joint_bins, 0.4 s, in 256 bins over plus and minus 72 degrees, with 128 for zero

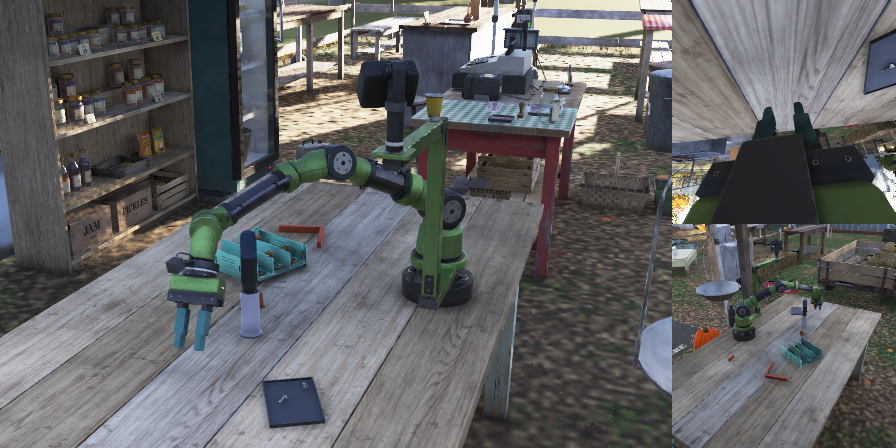R joints -46 59 13 53 0 56 110, 341 567 83, -7 51 -86, -99 -14 0, 28. Camera -346 1702 771, 32 -89 -33, -94 -34 1

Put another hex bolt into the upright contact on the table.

123 110 138 176 155 61 162 77
